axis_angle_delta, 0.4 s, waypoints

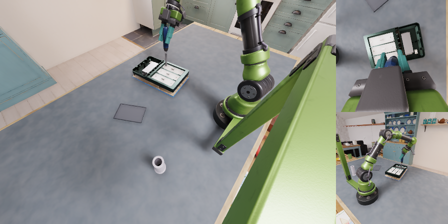R 474 -24 219, -4 50 -87, 100 9 1, 33. Camera 27 448 533, 36 -41 -84, -75 -67 0

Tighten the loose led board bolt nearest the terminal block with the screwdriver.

position: 0.1 0.2 0.0; gripper: 0.0
